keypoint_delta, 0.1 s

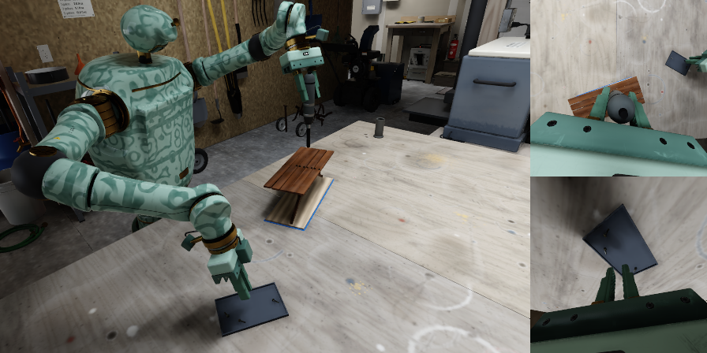R -76 530 465, 26 96 -11, 11 9 99, 14. L 111 229 864, 21 92 -34, -84 -1 -53, 31. Base. Camera 601, -3 48 87, 100 6 0

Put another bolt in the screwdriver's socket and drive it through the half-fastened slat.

R500513472481507508493503506 L500499500526500517473500484
